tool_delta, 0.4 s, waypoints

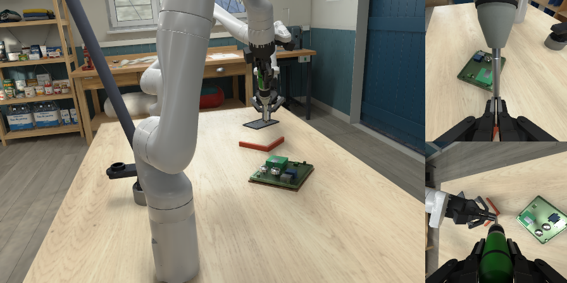R 147 202 1090, 10 88 47, 18 44 -88, 37. L 167 355 1197, -13 73 -67, -98 0 18, 2. Camera 1265, -2 34 94, 100 7 0

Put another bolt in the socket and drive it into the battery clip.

R500501503499500500491 L499500501500501499498
